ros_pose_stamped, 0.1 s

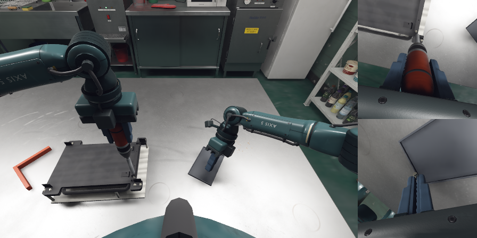R 437 -110 815, -38 35 -86, 59 -62 -51, 2. L 386 146 1041, 0 0 -100, 4 -100 0, 34. Base. Head 0 44. Camera 111 0 1368, 72 0 -69, 0 -100 0
right_pose: {position: {x: 0.4366, y: -0.1097, z: 0.8146}, orientation: {x: -0.893, y: -0.363, z: 0.113, w: 0.240}}
right_gripper: {position: 0.0020}
left_pose: {position: {x: 0.3860, y: 0.1459, z: 1.0407}, orientation: {x: -1.000, y: -0.022, z: -0.001, w: 0.000}}
left_gripper: {position: 0.0341}
base: {forward: 0.0000, left: 0.0000, turn_left: 0.000}
head: {pan: 0.001, tilt: 0.767}

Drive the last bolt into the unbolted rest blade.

right_pose: {position: {x: 0.4183, y: -0.0934, z: 0.8198}, orientation: {x: -0.797, y: -0.479, z: 0.065, w: 0.363}}
right_gripper: {position: 0.0043}
left_pose: {position: {x: 0.3822, y: 0.1177, z: 1.0528}, orientation: {x: -1.000, y: -0.015, z: -0.001, w: -0.001}}
left_gripper: {position: 0.0241}
base: {forward: 0.0000, left: 0.0002, turn_left: 0.000}
